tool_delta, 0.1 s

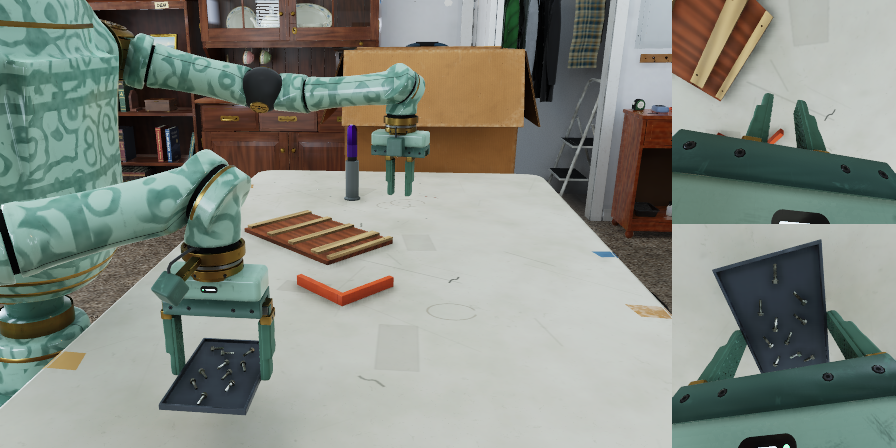R -138 367 617, 0 100 0, -99 0 12, 96. L 130 306 1206, 0 100 0, 93 0 -37, 26. Base. Camera 458, 0 30 95, 100 1 0

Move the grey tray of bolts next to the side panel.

R499501497500500500490 L501499500500500500500 B500522500
